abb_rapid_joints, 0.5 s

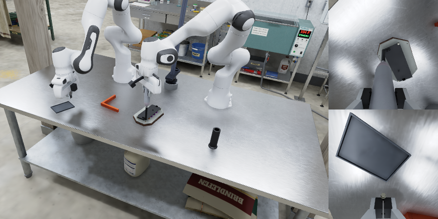R joints 19 23 -27 135 34 30 -135, 551 -443 75, 1 10 -100, -99 -15 -2, 2. L joints -25 22 64 125 -27 47 21, 497 27 207, 2 -1 -100, -57 -82 0, 32. Camera 1554 472 842, -80 -26 -54, -36 93 8
T_ROB_R: MoveAbsJ [19.4,23.0,-27.0,134.7,34.0,29.7,-134.7], vmax, fine, tool0;
T_ROB_R: g_MoveTo 1.7;
T_ROB_L: MoveAbsJ [-25.1,21.5,64.1,125.4,-27.0,47.4,21.2], vmax, fine, tool0;
T_ROB_L: g_MoveTo 31.9;

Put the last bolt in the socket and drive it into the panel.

T_ROB_R: MoveAbsJ [20.2,19.2,-27.6,135.2,46.3,40.4,-111.1], vmax, fine, tool0;
T_ROB_R: g_MoveTo 0.0;
T_ROB_L: MoveAbsJ [-26.5,21.8,64.9,125.5,-25.9,47.3,19.8], vmax, fine, tool0;
T_ROB_L: g_MoveTo 0.0;
